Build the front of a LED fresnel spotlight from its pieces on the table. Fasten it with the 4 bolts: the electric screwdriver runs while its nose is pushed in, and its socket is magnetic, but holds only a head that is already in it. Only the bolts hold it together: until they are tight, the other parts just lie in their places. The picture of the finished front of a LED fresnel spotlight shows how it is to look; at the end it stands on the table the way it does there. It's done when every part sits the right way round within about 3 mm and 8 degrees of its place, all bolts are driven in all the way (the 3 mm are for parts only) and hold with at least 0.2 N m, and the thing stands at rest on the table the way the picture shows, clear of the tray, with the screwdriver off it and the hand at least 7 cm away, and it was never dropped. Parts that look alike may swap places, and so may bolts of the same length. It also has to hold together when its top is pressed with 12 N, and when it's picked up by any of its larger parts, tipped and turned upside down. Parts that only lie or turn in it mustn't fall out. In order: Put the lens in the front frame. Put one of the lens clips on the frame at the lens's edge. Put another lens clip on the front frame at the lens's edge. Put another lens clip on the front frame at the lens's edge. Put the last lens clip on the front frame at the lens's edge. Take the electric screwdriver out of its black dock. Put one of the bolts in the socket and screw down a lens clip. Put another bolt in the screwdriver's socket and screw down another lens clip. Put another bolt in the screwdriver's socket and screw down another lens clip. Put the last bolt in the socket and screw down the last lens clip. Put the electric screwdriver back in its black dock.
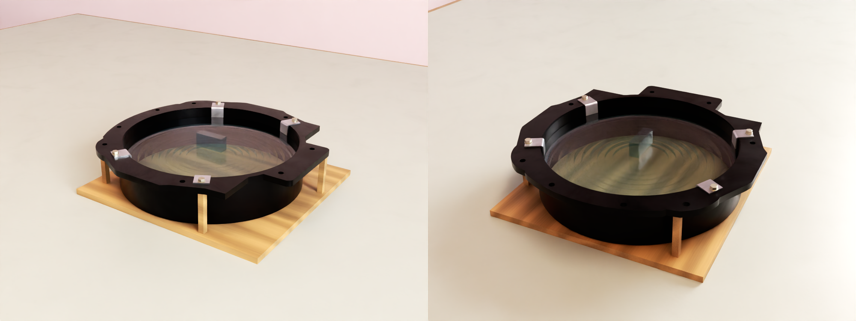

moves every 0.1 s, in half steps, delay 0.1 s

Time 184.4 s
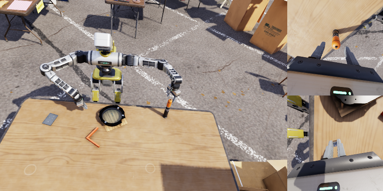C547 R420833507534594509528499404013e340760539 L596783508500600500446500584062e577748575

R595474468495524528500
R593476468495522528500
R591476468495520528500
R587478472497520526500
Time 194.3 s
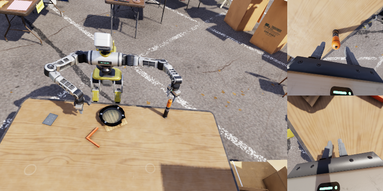C547 R409826490501600499500499400019e354750528 L596784508500600500446500584062e577748575

R387496485500500502507
R387498485
R389498485
R389498483500500500497
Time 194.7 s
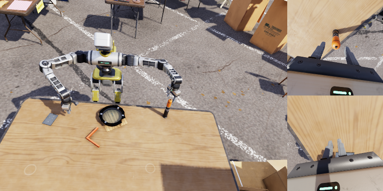C547 R388826487500600499500499400016e341751538 L596784508500600500446500584062e577747575

R389500483500500500507e470500537
R389500485
R391498485
R396498488
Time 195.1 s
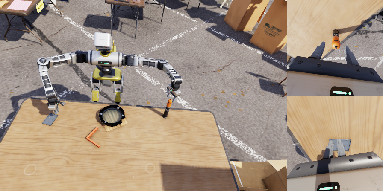C547 R361825483500600499500499400013e334752547 L596784508500600500446500584062e577747575

R412498488
R432498491500500502503
R456498492
R474500495500500500495
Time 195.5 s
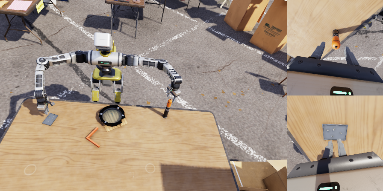C547 R344825481500600500500500400016e331754550 L596784508500600500446500584062e577747575

R488500498
hold
hold
hold
hold
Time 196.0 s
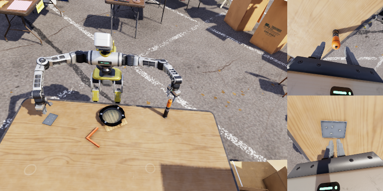C547 R342825480500600500500500400011e331754550 L596784508500600500446500584062e577747575

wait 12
L502504502500500500503
L504514506
L505526512500500500495
L507532514
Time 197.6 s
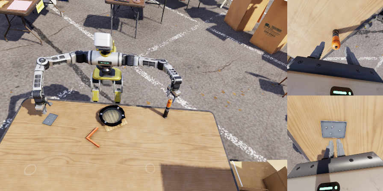C547 R342825480500600500500500400011e331754550 L596785508500600500447500584065e577748575

L508534510
L504530506
L500528502
L500528500
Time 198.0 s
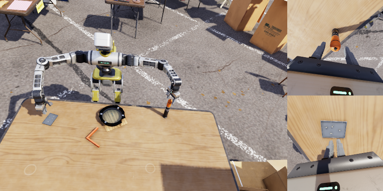C547 R342825480500600500500500400011e331754550 L598792510500600500446500584061e578751578

L500528500
L500528500
L500528500
L500528500
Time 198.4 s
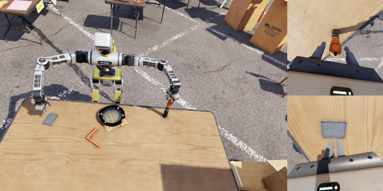C547 R342825480500600500500500400011e331754550 L598798510500600500446500584061e578752579

L500526500
L500526500
L498526500
L498522500
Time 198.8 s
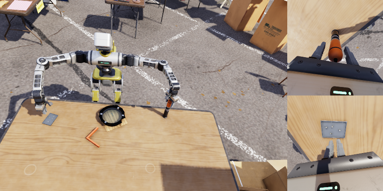C547 R342825480500600500500500400011e331754550 L598804510500600500446500584061e579753580

L500516500
hold
L500502500
L500500500
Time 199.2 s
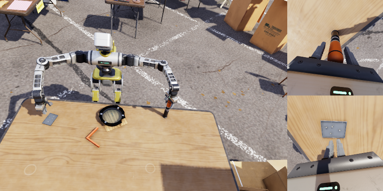C547 R342825480500600500500500400011e331754550 L597807510500600500446500584061e579754580

hold
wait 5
L500500500500500500460
L500500500500500500460
L500500500500500500460
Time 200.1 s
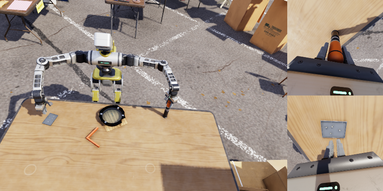C547 R342825480500600500500500400011e331754550 L597807510500600500446500584037e579754580

L500500500500500500490
L500500500500500500490
L500500500500500500490
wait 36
R500502500500506500500
R502504498500516500500
R504506498500534502500
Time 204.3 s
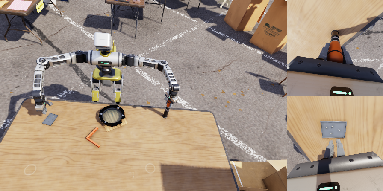C547 R342825480500600500497500400011e331754550 L597807510500600500446500584037e579754580

R508508498500560502500
R510510498500580500500e506496492
R510510498500592500500 Le500498500
R510510498502598502500e506498490
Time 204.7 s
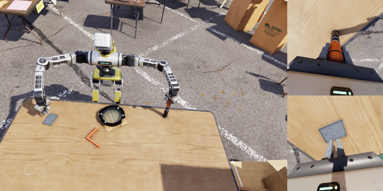C547 R343827480499600500452500412011e332754549 L597807510500600500446500584037e579755580

R510512496502600500500
R508516498502600500500
R512510497500600500500
R512512498500600500500
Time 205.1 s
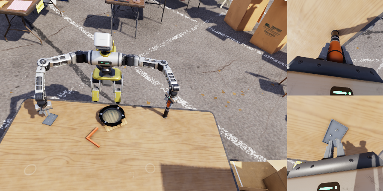C547 R345829479500600502409500458011e334754547 L597807510500600500446500584037e579754580

R512512498502598500500e506498490
R510512498502598500503 Le500498500
R512512498502598500500e506498492
R510516498502590500496
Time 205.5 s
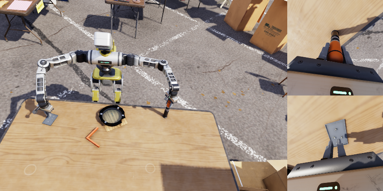C547 R348832479501600503407500537014e335754545 L597807510500600500446500584037e579753580

R510514494500576500500
R504520500500554500500
R502522498500526500500
R502518500
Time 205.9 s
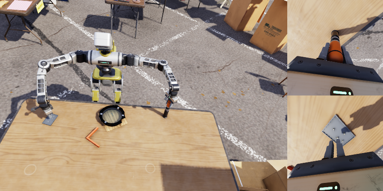C547 R350836479503600502435500576010e336755544 L597807510500600500446500584037e579754580

R502510500
hold
hold
hold
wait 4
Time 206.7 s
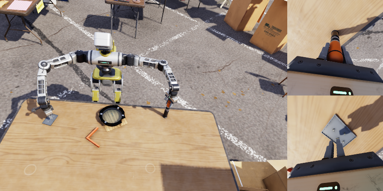C547 R350838479503600502436500576010e336756543 L597807510500600500446500584037e579754580

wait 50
R498502498500502500500
R494510496500508500500
R490522492500514500500
R486532489500518500500
R484534489500520500500
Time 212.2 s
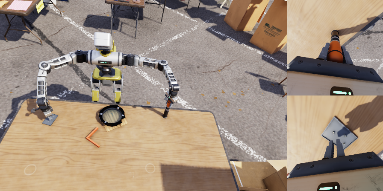C547 R348841477503600502441500581010e337757542 L597807510500600500446500584037e579754580

R488530492498514500500
R494524496498506500500
R498520500
R500516500
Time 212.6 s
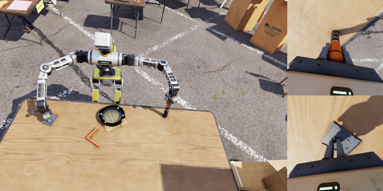C547 R346847476503600501448501585010e339761540 L597807510500600500446500584037e579754580

hold
R500502500500500500500
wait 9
R502500500
R502498498
R502496498
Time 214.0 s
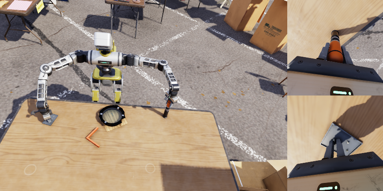C547 R346848476503600501448500586010e339762540 L597807510500600500446500584037e579754580

hold
R500500500
R500502500
R500504500
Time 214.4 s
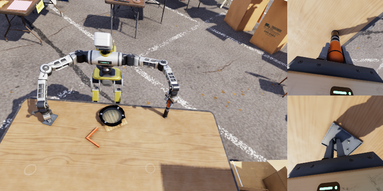C547 R347848476503600501448501586010e339761540 L597807510500600500446500584037e579754580

hold
hold
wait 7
R500500500500500500497
hold
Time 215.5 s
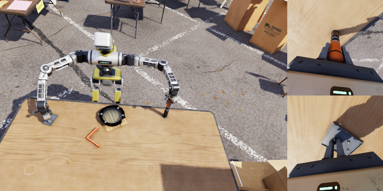C547 R347848476503600501448500585010e339762540 L597807510500600500446500584037e579754580

hold
R500500500500500500497
hold
hold
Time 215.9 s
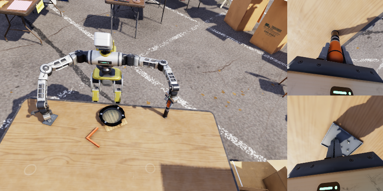C547 R347848476503600501448500585002e339762540 L597807510500600500446500584037e579754580

hold
hold
R500500500500500500508
hold
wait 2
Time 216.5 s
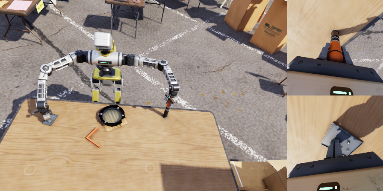C547 R347848476503600501448500585002e339762540 L597807510500600500446500584037e579754580

hold
R500500500500500500508
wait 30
R500500500500500500490
R500492500 L500492500
R500480500 L500478498
